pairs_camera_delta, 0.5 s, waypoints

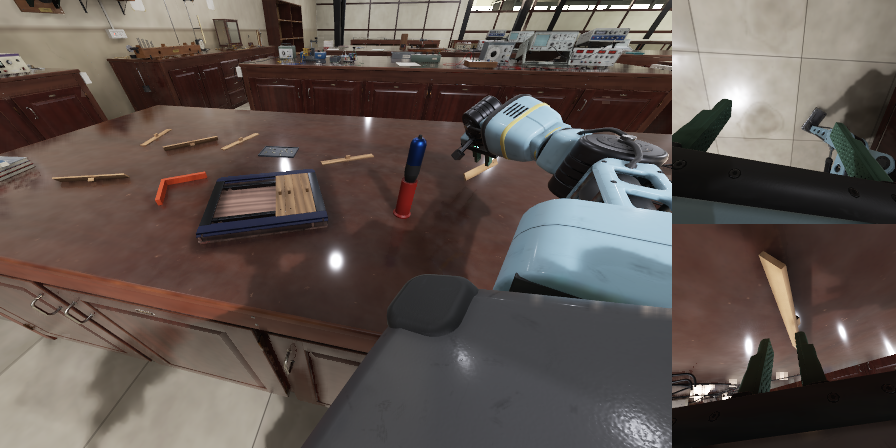R 493 -214 751, 53 34 78, -58 -53 62, 26. L -408 565 -75, 0 75 66, 37 -61 70, 110. Base. Head -49 41. Camera 388, 0 -76 -65

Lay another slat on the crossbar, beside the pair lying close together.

R: position x=+6 y=+15 z=+28 rotation rx=-0.3 ry=-0.1 rz=+0.1 | L: position x=+0 y=+0 z=+0 rotation rx=-0.3 ry=+0.0 rz=-0.1 | base forward=+1 left=+0 turn_left=+0.0
